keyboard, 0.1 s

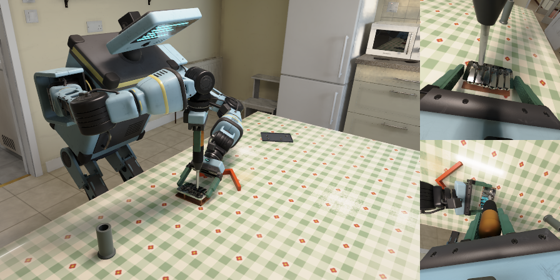R -25 459 970, -1 100 0, -11 0 -99, 34. L -37 635 995, -46 51 -73, -84 1 54, 110. Base. Camera 1429, 1 41 91, 100 -3 0

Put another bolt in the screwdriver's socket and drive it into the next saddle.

R> f1 x34
